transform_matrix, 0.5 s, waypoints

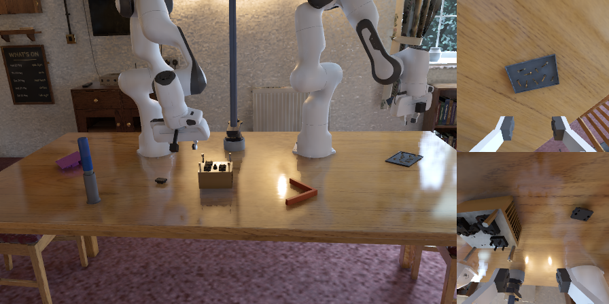R 400 -138 145, -31 9 -95, -8 -99 -7, 58. L 144 719 166, 0 0 -100, -59 81 0, 46. Camera 1678 177 585, -93 -12 -34, -11 99 -4
right matrix: 0.946 -0.076 -0.315 0.400 -0.050 -0.995 0.088 -0.138 -0.320 -0.068 -0.945 0.145; gripper: 0.058
left matrix: -0.808 -0.590 0.001 0.144 -0.590 0.808 -0.001 0.719 0.000 -0.001 -1.000 0.166; gripper: 0.046

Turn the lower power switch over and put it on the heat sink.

right matrix: 0.635 -0.260 -0.728 0.435 -0.168 -0.966 0.198 -0.250 -0.754 -0.003 -0.657 0.044
